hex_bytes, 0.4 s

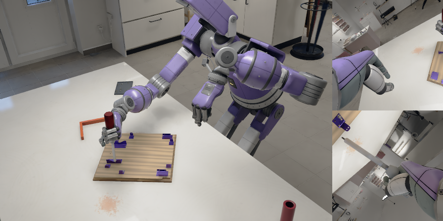R -306 785 1022, -78 2 -63, 63 6 -78, 0, tips 35 64 102, 20 39 66, 5 38 66, -10 36 59. L 85 664 947, 0 100 0, 68 0 73, 5, tips 15 -32 124, 15 -62 125, 7 -44 74, -10 -41 66. Base. Camera 983, -3 55 84, 100 6 0

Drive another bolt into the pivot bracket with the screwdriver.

9248CD7DB7F882784AFFF800800800800800800800800800800800800800800800800800800F1A800800800800800800800800800800800800800800800
